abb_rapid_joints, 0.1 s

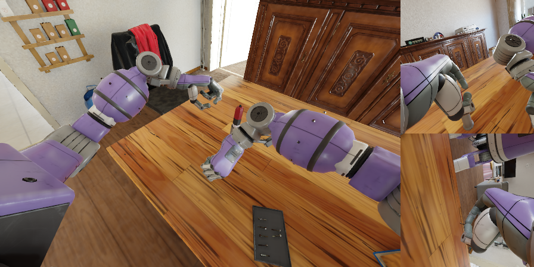R joints 99 8 -91 72 124 -74 -147, 410 144 121, 2 66 -76, -99 -10 -11, 0, tips 18 38 106, 19 52 108, 7 44 70, -10 41 63. L joints 61 45 -16 89 101 -69 -27, 552 195 247, 1 -56 -83, -67 61 -42, 2, tips 18 -34 106, 18 -59 108, 6 -43 74, -10 -40 66. Torso joints 430. Base. Head 28 46. Camera 158 37 553, 62 32 -72, 46 -89 0
T_ROB_R: MoveAbsJ [99.0,8.0,-91.5,71.9,123.8,-74.0,-147.5], vmax, fine, tool0;
T_ROB_R: g_MoveTo 0.0;
T_ROB_R: Set_thumb [17.6,38.5,105.6];
T_ROB_R: Set_index [19.1,51.6,107.6];
T_ROB_R: Set_middle [6.8,43.9,70.1];
T_ROB_R: Set_ring [-9.9,40.7,62.6];
T_ROB_L: MoveAbsJ [61.5,45.3,-16.3,89.3,100.8,-68.5,-26.9], vmax, fine, tool0;
T_ROB_L: g_MoveTo 1.8;
T_ROB_L: Set_thumb [17.8,-34.5,106.1];
T_ROB_L: Set_index [18.2,-59.1,108.1];
T_ROB_L: Set_middle [6.2,-43.4,74.3];
T_ROB_L: Set_ring [-9.9,-40.4,65.9];
Set_torso [429.7];
Set_base [0.0,0.0,0.0];
Set_head [27.5,45.7];

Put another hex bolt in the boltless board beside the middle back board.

T_ROB_R: MoveAbsJ [98.3,8.9,-88.9,72.8,125.3,-70.9,-148.6], vmax, fine, tool0;
T_ROB_R: Set_thumb [17.6,38.4,105.4];
T_ROB_R: Set_index [18.9,50.7,106.5];
T_ROB_R: Set_middle [6.8,44.0,70.3];
T_ROB_R: Set_ring [-9.9,40.7,62.7];
T_ROB_L: g_MoveTo 1.9;
T_ROB_L: Set_middle [6.1,-43.4,73.8];
T_ROB_L: Set_ring [-9.9,-40.4,66.0];
Set_base [0.0,-0.2,0.0];
